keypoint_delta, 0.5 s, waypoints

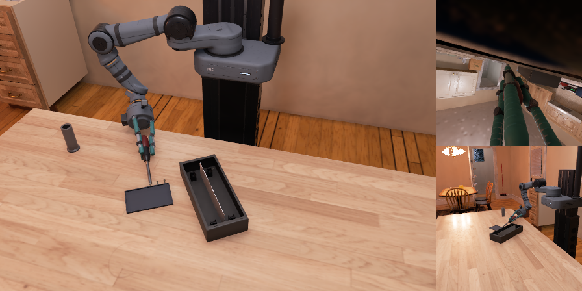R -265 846 972, 22 29 -93, 45 81 37, 32. Base. Camera 886, 0 64 77, 100 1 0

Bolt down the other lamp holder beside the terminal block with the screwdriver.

R500499498514527511486476488 B500500500
